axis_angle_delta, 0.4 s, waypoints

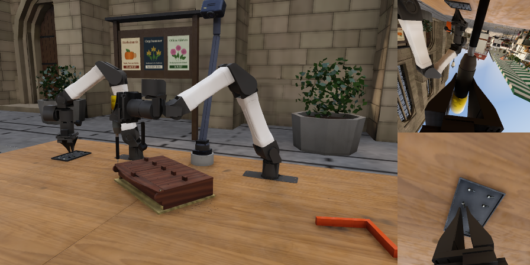R 133 -612 25, 1 -2 -100, -52 86 -2, 12. L 321 -198 226, -24 -97 1, 97 -24 2, 29. Camera 1119 433 368, -91 -37 -19, -38 93 1

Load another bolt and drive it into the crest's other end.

right position: 0.0 -0.1 -0.2
left gripper: 2.4
